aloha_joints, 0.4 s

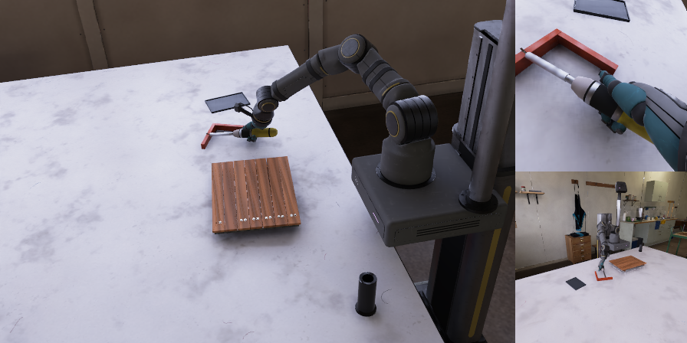R joints 82 69 46 81 -81 39 118, 420 -424 761, 47 21 -86, -33 -86 -39, 0, tips 53 81 66, 18 31 72, 5 24 59. Torso joints 531. Base. Camera 588 1125 1802, -10 -80 -59, -98 17 -6
[1.431, 1.204, 0.808, 1.414, -1.412, 0.687, 2.068, 0.00, 0.053, 0.081, 0.066, 0.018, 0.031, 0.072, 0.005, 0.024, 0.059, 0.531, 0.000, 0.000, 0.000]

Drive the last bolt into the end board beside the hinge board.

[1.555, 1.387, 1.033, 1.218, -1.049, 0.852, 1.685, 0.00, 0.054, 0.080, 0.067, 0.018, 0.030, 0.065, 0.005, 0.028, 0.051, 0.531, 0.000, 0.000, 0.000]
